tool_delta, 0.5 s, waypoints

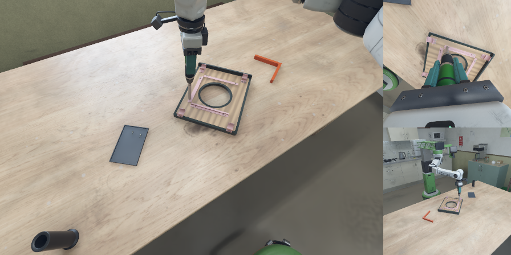R -5 371 453, -2 100 -1, -13 1 99, 31. Base. Head -31 59. Camera 560, 0 86 51, 100 0 0

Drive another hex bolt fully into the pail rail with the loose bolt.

R501500502500500500469 B500500500
